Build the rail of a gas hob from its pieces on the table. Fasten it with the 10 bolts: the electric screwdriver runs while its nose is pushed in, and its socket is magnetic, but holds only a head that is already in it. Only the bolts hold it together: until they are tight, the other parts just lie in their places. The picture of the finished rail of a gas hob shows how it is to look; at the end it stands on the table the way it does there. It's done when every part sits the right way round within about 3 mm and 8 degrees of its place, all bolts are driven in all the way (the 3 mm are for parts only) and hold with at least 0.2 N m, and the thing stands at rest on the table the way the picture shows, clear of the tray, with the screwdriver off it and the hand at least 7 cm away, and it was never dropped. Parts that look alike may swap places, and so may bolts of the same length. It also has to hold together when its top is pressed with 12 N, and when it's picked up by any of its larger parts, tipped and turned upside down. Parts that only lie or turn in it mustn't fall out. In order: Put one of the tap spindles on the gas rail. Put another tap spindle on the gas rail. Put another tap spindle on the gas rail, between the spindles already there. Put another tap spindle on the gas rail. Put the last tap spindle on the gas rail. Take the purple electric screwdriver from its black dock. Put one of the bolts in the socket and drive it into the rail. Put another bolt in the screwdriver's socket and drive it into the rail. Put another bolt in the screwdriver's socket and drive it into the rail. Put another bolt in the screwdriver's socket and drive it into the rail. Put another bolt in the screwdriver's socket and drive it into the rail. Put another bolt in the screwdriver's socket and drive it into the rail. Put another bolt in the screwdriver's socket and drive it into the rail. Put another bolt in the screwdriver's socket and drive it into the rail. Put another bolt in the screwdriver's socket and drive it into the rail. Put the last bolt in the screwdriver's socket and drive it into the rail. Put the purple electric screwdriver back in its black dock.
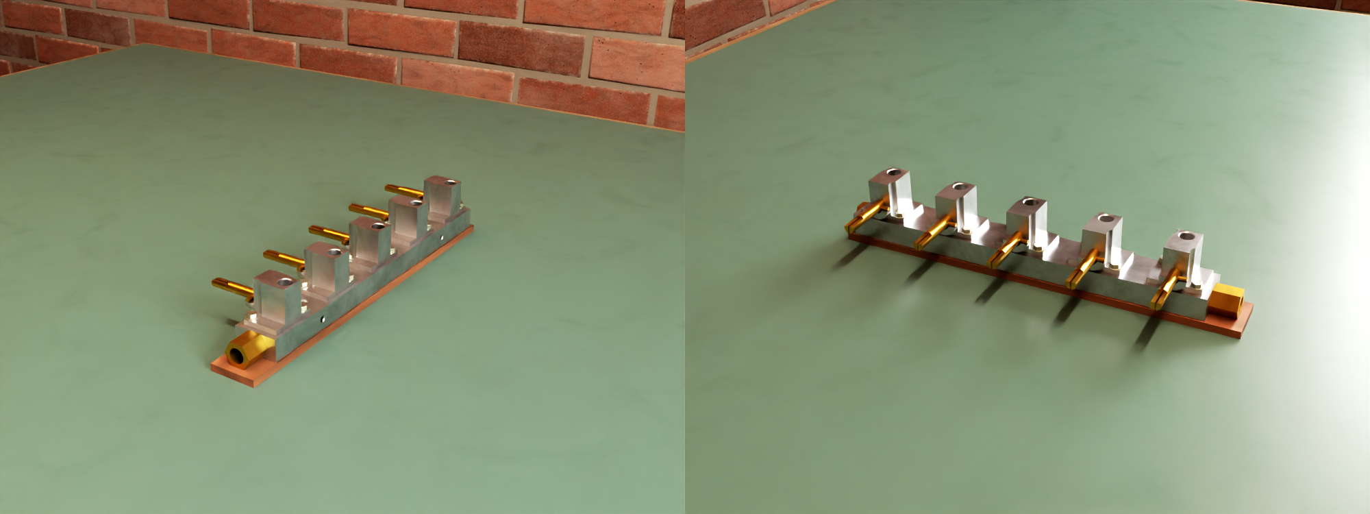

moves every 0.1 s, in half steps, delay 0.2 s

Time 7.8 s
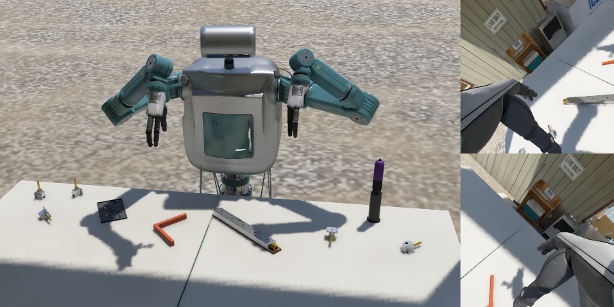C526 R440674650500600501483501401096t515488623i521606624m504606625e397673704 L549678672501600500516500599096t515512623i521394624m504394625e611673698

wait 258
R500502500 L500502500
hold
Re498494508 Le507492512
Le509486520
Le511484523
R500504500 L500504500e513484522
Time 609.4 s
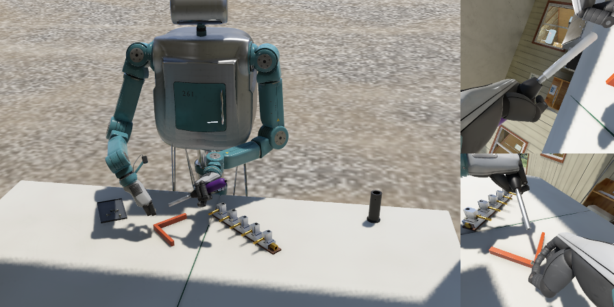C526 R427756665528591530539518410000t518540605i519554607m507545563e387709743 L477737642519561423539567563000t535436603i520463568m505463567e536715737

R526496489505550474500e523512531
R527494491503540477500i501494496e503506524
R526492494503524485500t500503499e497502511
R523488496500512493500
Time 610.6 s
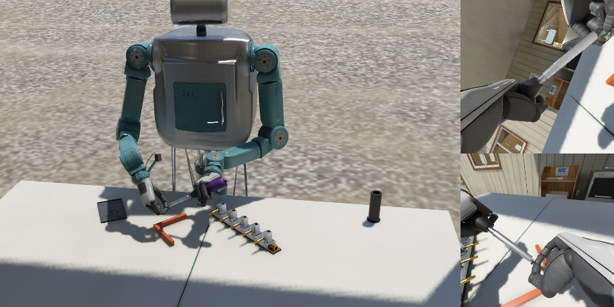C526 R440751660564577510491520402000t518540606i519553607m507545563e393713751 L477737642519561423539567563000t535436603i520463568m505463567e536716737

hold
Li502492490
Rt501508497i502491494m500500501
Rt502513493i503486490
hold
Rt502514493i504485489
Rm500500499
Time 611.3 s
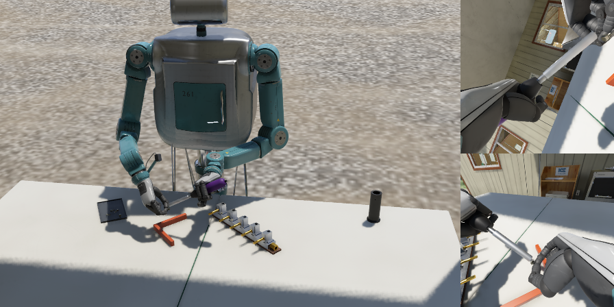C526 R440751660564577510491520402000t518540606i519554607m507545563e393713751 L477738642519561423539567563000t535436603i520463568m505463567e536716737

hold
Ri504485488
hold
hold
Li501492489
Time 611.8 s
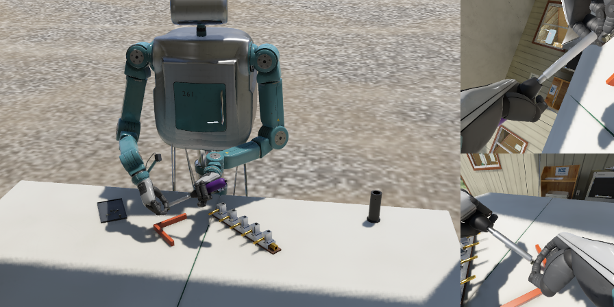C526 R440751660564577510491520402000t518541606i519554608m507545563e393713751 L477738642519561423539567563000t535436603i520463568m505463567e536716737

hold
hold
hold
hold
hold
hold
hold
hold
hold
hold
hold
Rt501513493
Ri504484487
hold
hold
hold
hold
hold
hold
hold
hold
Rt501512493
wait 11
Ri504484486
hold
hold
R500498500
R497490502
R492482502t501512494
R492486502
R497490502
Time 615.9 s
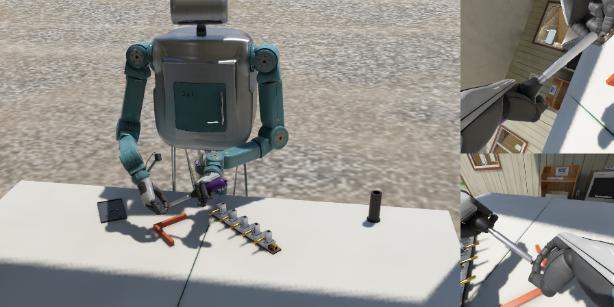C526 R440751660564577509491519402000t518541606i519554608m507545563e393713751 L477738642519561423539567563000t535436603i520463568m505463567e536716737

R503492501
R507494500
R509494499
R508494498
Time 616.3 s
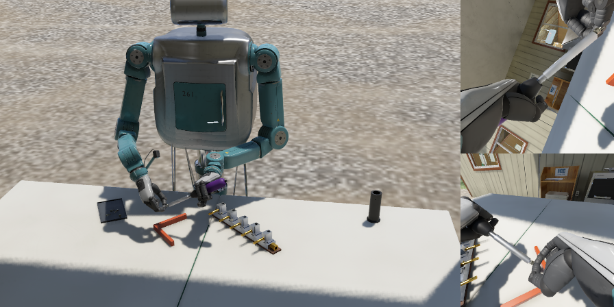C526 R439748661564577509491520402000t518541606i519554608m507545563e392713751 L477738642519561423539567563000t535436603i520463568m505463567e536716737

R510494497 Li502492490
R512494497
R516492500
R518490499
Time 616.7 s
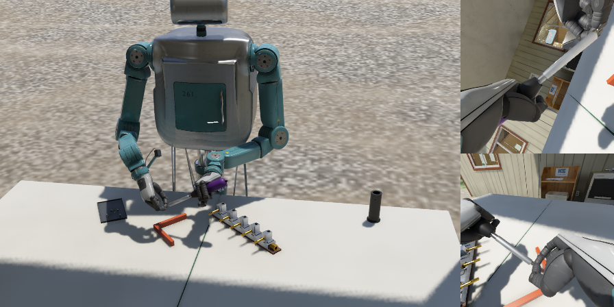C526 R440747660563577510491520402000t518541606i519554608m507545563e393713751 L477737642519562424539567564000t535436603i520463568m505463567e537716737

R517492497
R514492496
hold
R507496500
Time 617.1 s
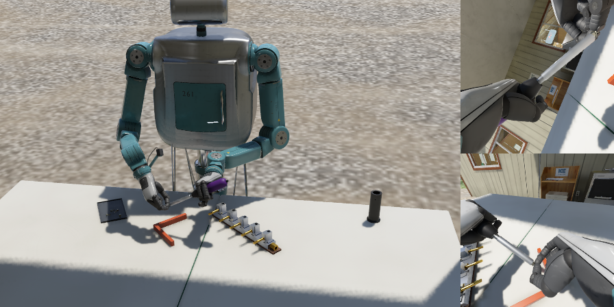C526 R442746660563577510491520402000t516541606i519554608m507545563e394713750 L477737642519562424539567564000t535436603i520463568m505463567e537715737

R504500502
R498502504
R498502501t503516489i503488493
hold
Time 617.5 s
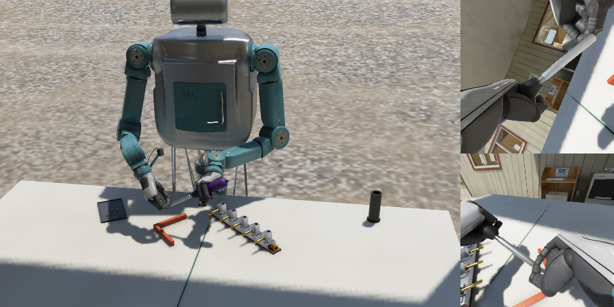C526 R442746660563577510491520402000t517541606i520551605m507545562e394713750 L477737642518562424539567564000t535436603i520463568m505463567e537715737

Lm501490490
hold
hold
Li501492489
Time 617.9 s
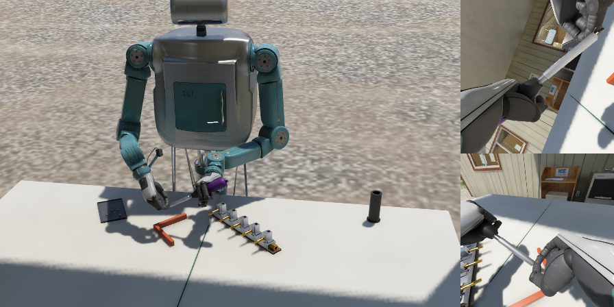C526 R442747660564577510491520402000t518542605i519551606m507545562e393713750 L477738642519562424539567563000t535436603i520463568m505463567e537715737

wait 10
R503498501
hold
R504500500
hold
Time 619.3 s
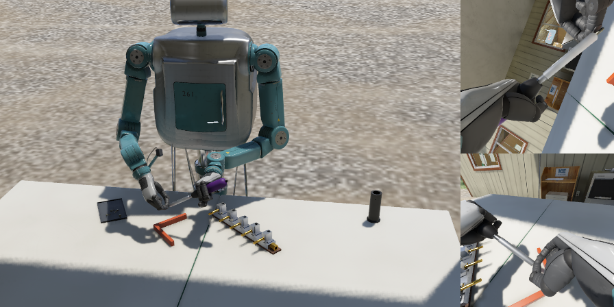C526 R441747660564577510491520402000t518542605i519551606m507545562e393713750 L477737642519561424539567563000t535436603i520463568m506463567e537715737

R504500500
R503498501
Lm500491490
R504500500
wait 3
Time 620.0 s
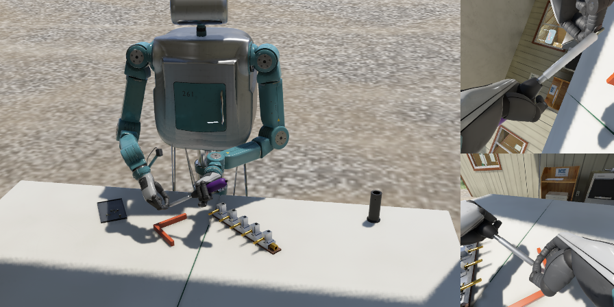C526 R441747660564577510491520402000t518542605i519551606m507545562e393713750 L477737642519561424539567563000t535436603i520463568m505463567e537715737

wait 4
R503498501
hold
R504500500
hold
hold
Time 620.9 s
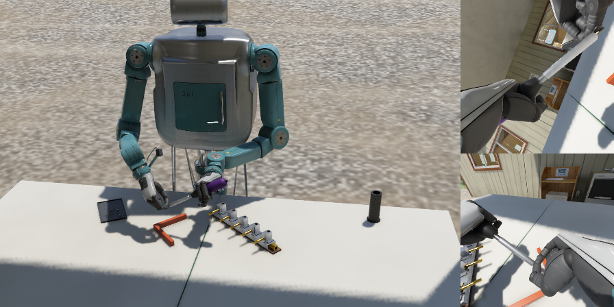C526 R441747660564577510491520402000t518542605i519551606m507545562e393713751 L477737642519561424539567563000t535436603i520463568m505463567e537715737

hold
R503498501 Li502492489
hold
hold
R504500500
hold
R504498500
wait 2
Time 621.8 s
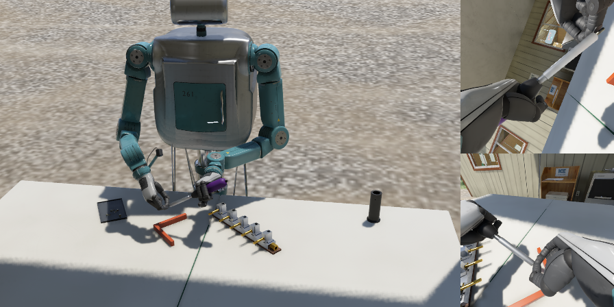C526 R442747660564577510491520402000t518542605i519551606m507545562e393713751 L477738642519561424539567563000t535436603i520463568m505463567e537715737

R504500500
Lm501490490
hold
hold
hold
hold
hold
hold
hold
Lm500490490
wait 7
Li501492490
hold
hold
Lm500490491
hold
hold
hold
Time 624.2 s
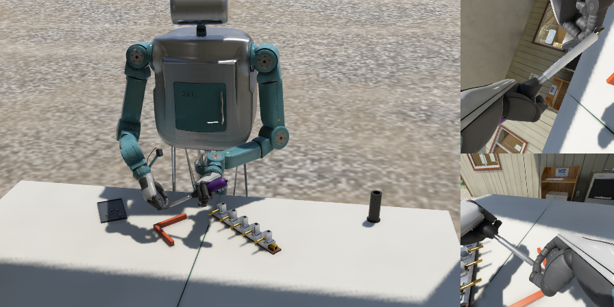C526 R442747660564577510491520402000t518542605i519551606m507545562e393713751 L477737642519561424539567563000t535436603i520463568m505463567e537715737

hold
hold
hold
hold
hold
Lm501490490
hold
hold
hold
Li502492489
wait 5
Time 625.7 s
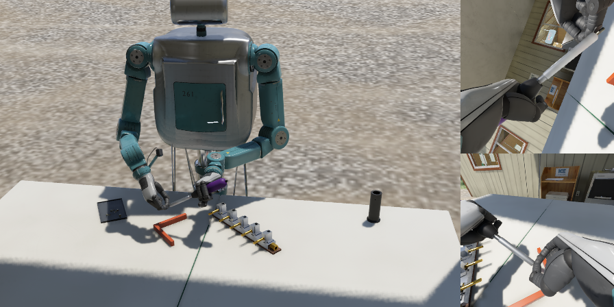C526 R442747660564577510491520402000t518542605i519551606m507545562e393713751 L477737642519561424539567563000t535436603i520463568m506463567e537715737

hold
Rt502513492i502489493m500500501
Rt501506496i501495497m500500503
Rt500497500i499504501m500497506
Rt500492502i498509502m500499510 Lm500491490
hold
Rt500495501i499507502
Ri499504501m499500502
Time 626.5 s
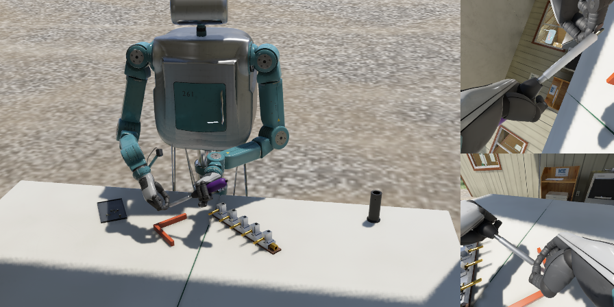C526 R442747660564577510491520402000t517539606i519555606m507543569e393713751 L477738642519561424539567563000t535436603i520463568m506463567e537715737

Rt500499499i500502500
R494504501i500499500
R479512503
R467518508t500501500i500499499 L503496501i501492489
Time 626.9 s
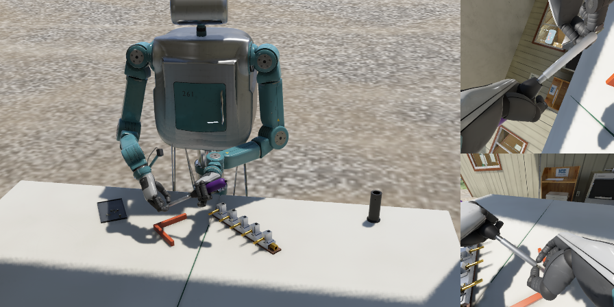C526 R442747660564576510491520402003t517534607i518562608m506543574e394713750 L477738642519561424539567563000t535436603i520463568m505463567e536716738

R466520509501500502500t500503499i500497498m500500499 L509490499502500499500
R474514506t501506498i501495498m500500497 L517480497500500496500
R485508502t501508497i501493497 L525464495498502489500e528494493
Rt501506497m500500497 L533448497496504481500
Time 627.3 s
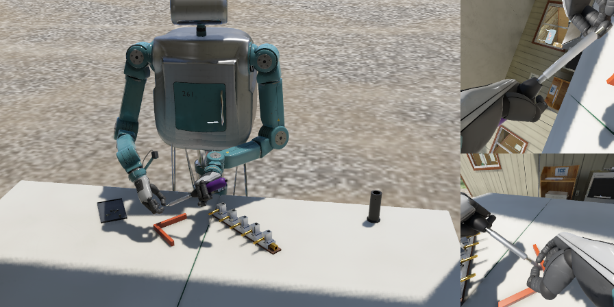C526 R437750662563577510491520402002t517535606i518560607m506543574e391713752 L477737642520562424539566564000t535436603i520463568m505463567e537716738

Rt499495502i499503502m500500502 L543432498494504471500
L550428498491504461500
Ri499504502 L554434494488506456500
Rt500498501m500501502 L558446492488506452500
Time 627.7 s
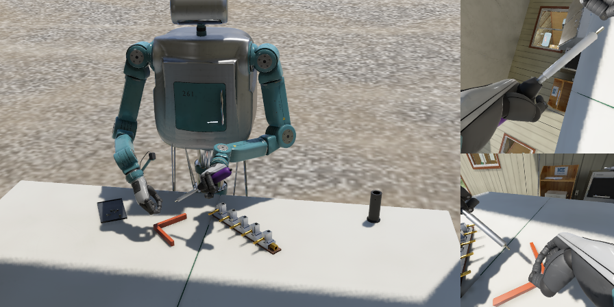C526 R435751662563577510491520402000t518541604i519555606m506543571e390712753 L485726641526556421550562560000t535436603i520463568m505463567e545714736

L560454492487504450500m501490490e566472478
L560464495487504450500
L560476495487504450500
L560494495485502451500
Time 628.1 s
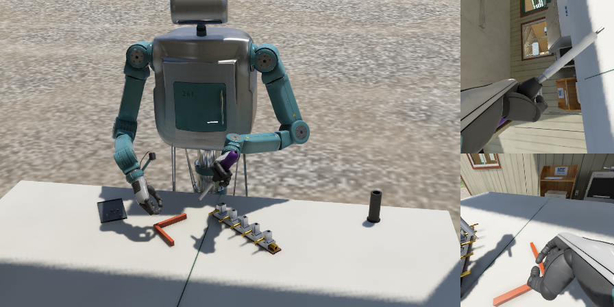C526 R435751662563577510491520402001t517535606i518559608m506544574e390712753 L497713639539536415572546552000t535436603i520463568m506463567e558709732

L560516495486500453500
L552532497488500460500
L533540497493500476500
L517536497498500489500m500490490
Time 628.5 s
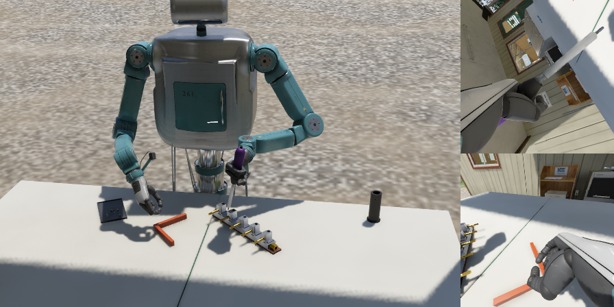C526 R435751662563577510491520402002t517535606i518560608m506544574e390712753 L510711638546510412586522547000t535436603i520463568m506463567e570703732

L506522499500500496500
L502512499
L502510499502500499500
hold
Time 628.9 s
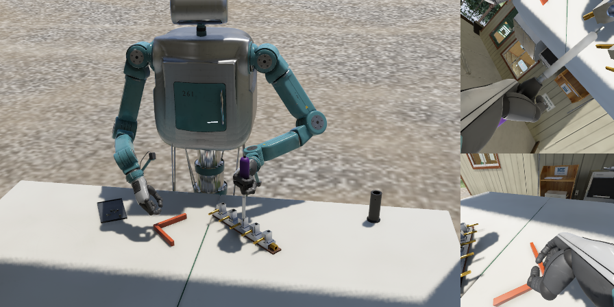C526 R435751662563577510491520402002t517535606i518560608m506544574e390712753 L515717638546501411588512546000t535436603i520463568m506463567e572702733

L500502500
hold
hold
hold
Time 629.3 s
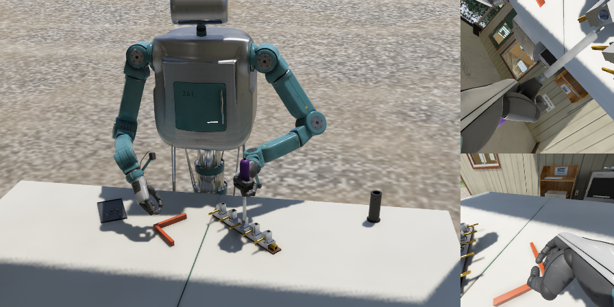C526 R435751662563577510491520402002t517535606i518560608m506544574e390712753 L516719637546501411588512546000t535436603i520463568m506463567e572702733

hold
hold
hold
hold
hold
Lm500490490
Li501492490
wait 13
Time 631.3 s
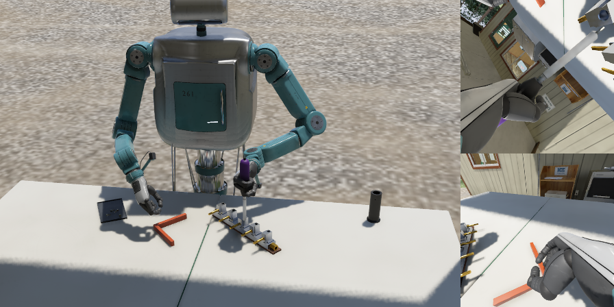C526 R435751662563577510491520402002t517535606i518560608m506544574e390712753 L516719637546501411588512546000t535436603i520463568m505463567e572702733

Li502492490
hold
hold
hold
hold
Lm500490491
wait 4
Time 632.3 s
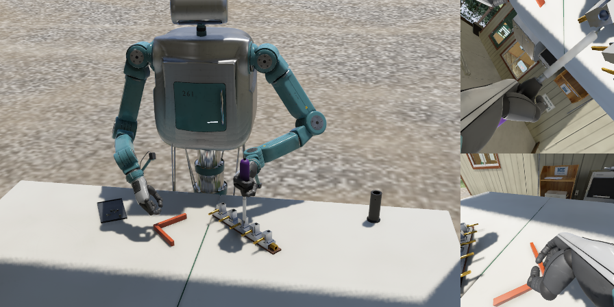C526 R435751662563577510491520402002t517535606i518560608m506544574e390712753 L516719637546501411588512546000t535436603i520463568m505463567e572702733

Li501492489
hold
hold
hold
hold
Lm500490490
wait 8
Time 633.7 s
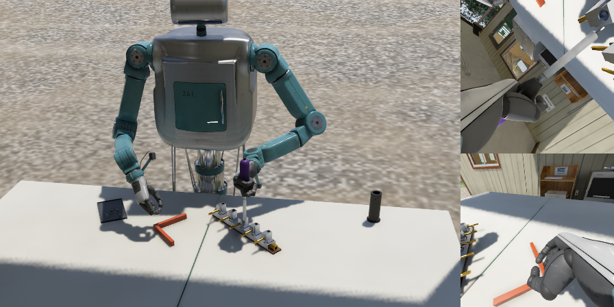C526 R435751662563577510491520402002t517535606i518560608m506544574e390712753 L516719637546501411588512546000t535436603i520463568m505463567e572702733

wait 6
Lm501491490
hold
hold
hold
hold
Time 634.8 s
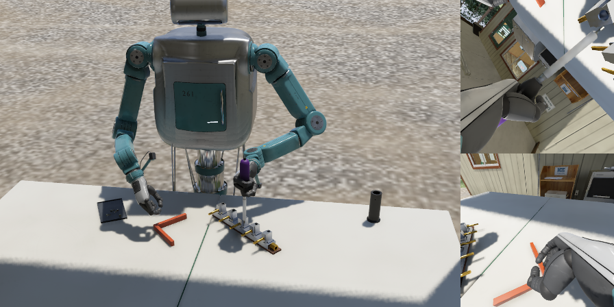C526 R435751662563577510491520402002t517535606i518560608m506544574e390712753 L516719637546501411588512546000t535436603i520463568m506463567e572702733

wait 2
L497504499
L496508500
L497510502
L499508503m500490490
L499508503
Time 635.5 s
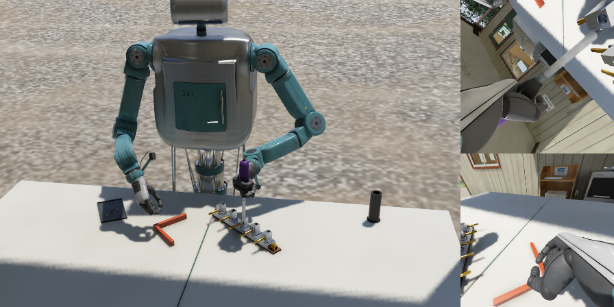C526 R435751662563577510491520402002t517535606i518560608m506544574e390712753 L515720637546501411588512546000t535436603i520463568m506463567e571702733

L498506501e499500494
L497506499
L499504498
L500504500
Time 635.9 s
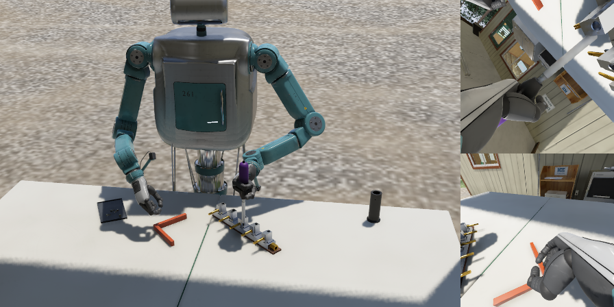C526 R435751662563577510491520402002t517535606i518560608m506544574e390712753 L515722638546501411588512546000t535436603i520463568m506463567e571703733

hold
L500502500
hold
L498502501
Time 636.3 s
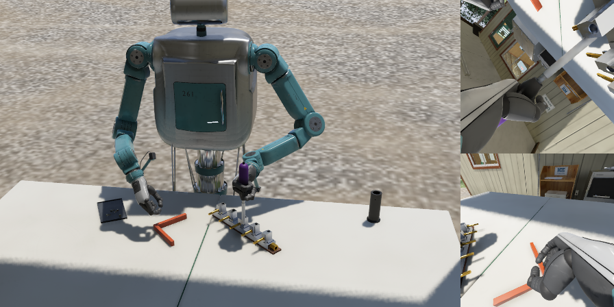C526 R435751662563577510491520402002t517535606i518560608m506544574e390712753 L515723638546501411588512546000t535436603i520463568m506463567e570703733

L498502501
L500504500
L500506500
L500498500
L500498500
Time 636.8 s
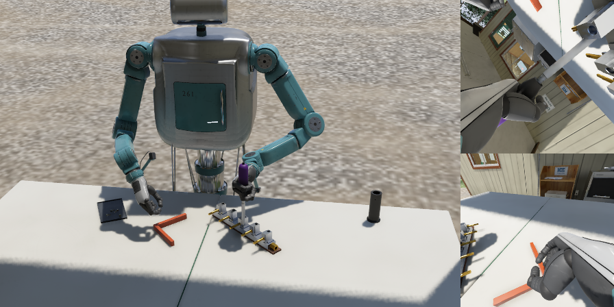C526 R435751662563577510491520402002t517535606i518560608m506544574e390712753 L515723638546501411588512546000t535436603i520463568m505463567e570703733

hold
hold
hold
hold
hold
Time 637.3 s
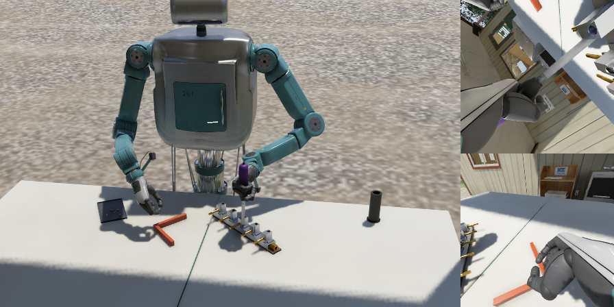C526 R435751662563577510491520402002t517535606i518560608m506544574e390712753 L515723638546501411588512546000t535436603i520463568m505463567e570703733

hold
L500500500500500500500
L499502498
L501502497500500500500
hold
L503502501
L503502501
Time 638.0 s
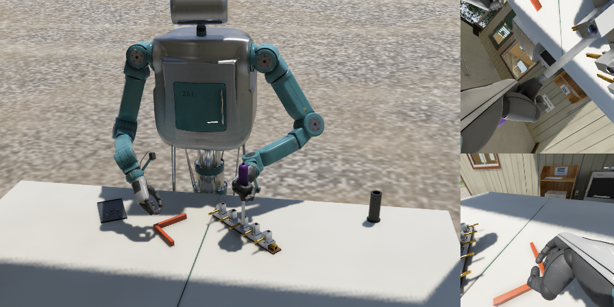C526 R435751662563577510491520402002t517535606i518560608m506544574e390712753 L515723637546501411588512546000t535436603i520463568m505463567e570703733

L504502502
L502500503
L499500503
L498496501
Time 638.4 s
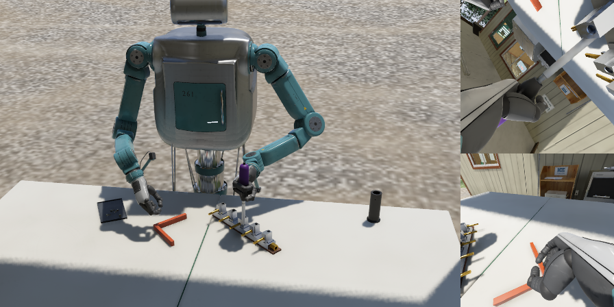C526 R435751662563577510491520402002t517535606i518560608m506544574e390712753 L515724638546501411588512546000t535436603i520463568m505463567e570703733

L497498502
hold
L497502499500500500500
L497502499
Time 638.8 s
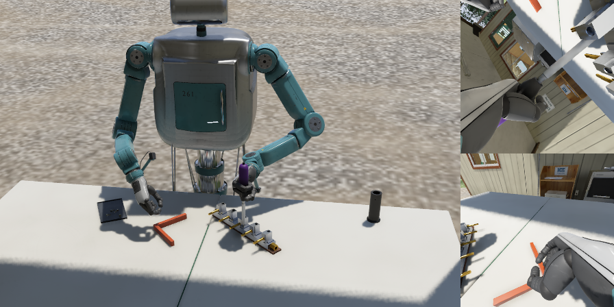C526 R435751662563577510491520402002t517535606i518560608m506544574e390712753 L515723638546500411588512546000t535436603i520463568m506463567e570703733

L497502499
L499502498
L498502497m500490491
L500500496
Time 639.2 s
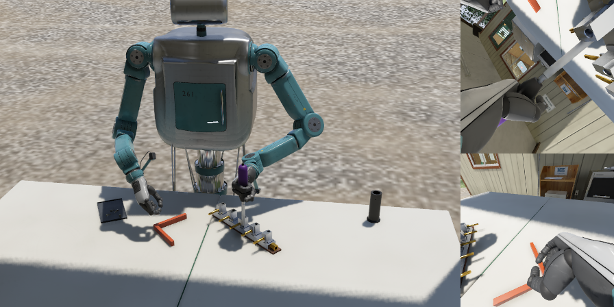C526 R435751662563577510491520402002t517535606i518560608m506544574e390712753 L514724638546500411588511546000t535436603i520463568m506463567e569703733

L501500497
L503502498
L503502498
L504502500
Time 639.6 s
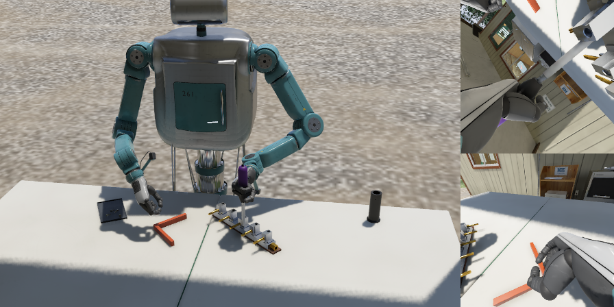C526 R435751662563577510491520402002t517535606i518560608m506544574e390712753 L514725637546500411588511546000t535436603i520463568m505462567e569704733

hold
L504502502
L504502502m500490490
L502502503
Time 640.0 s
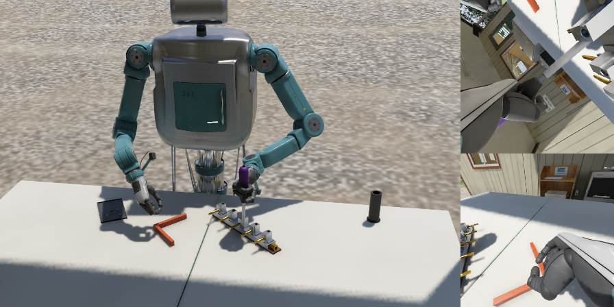C526 R435751662563577510491520402002t517535606i518560608m506544574e390712753 L515725637546500411588512546000t535436603i520463568m505462567e569703733

L499502503
L498502504
hold
L497500502
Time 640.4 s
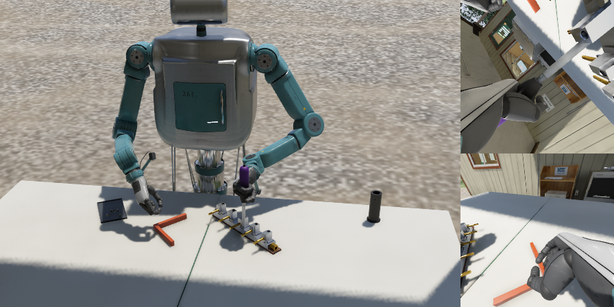C526 R435751662563577510491520402002t517535606i518560608m506544574e390712753 L515725638546500411588512546000t535436603i520463568m505463567e570703733

L496500500
L496500500
L497500499
L501500497
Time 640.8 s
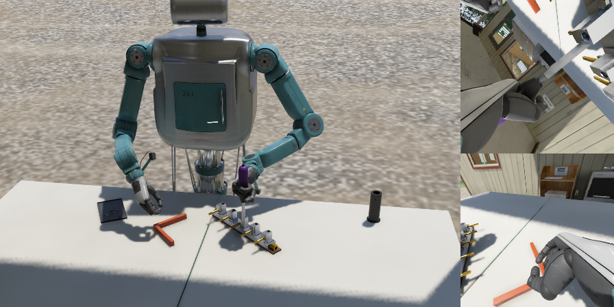C526 R435751662563577510491520402002t517535606i518560608m506544574e390712753 L514725638546500411588512546000t535436603i520463568m505463567e569704733

L502500496
hold
hold
hold
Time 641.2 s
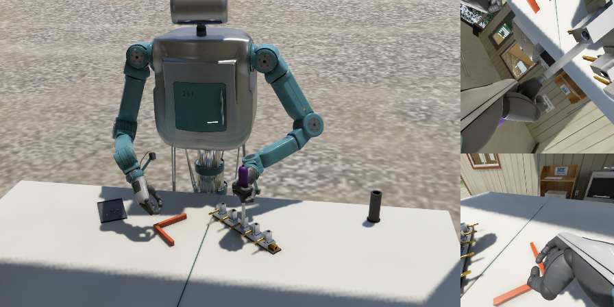C526 R435751662563577510491520402002t517535606i518560608m506544574e390712753 L515725638546500411588512546000t535436603i520463568m505463567e569704733

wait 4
R497500502 Lm501490490
R488500507498500504500 L501502502i502492490
R476502514496500509500 L501504502
R456506524496500516500 L500508500497500499500
R441508530494498525500 L498510501
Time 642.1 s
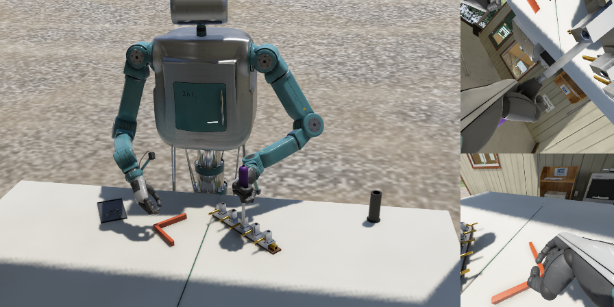C526 R433751663561578509491519402002t517535606i518560608m506544574e389712753 L515725638546500411588512546000t535436603i520463568m506463567e569704733

R433510537493498527500 L498510501
R432510538493498527500 L499512503
R431510536494498529500
R432510535494498529500
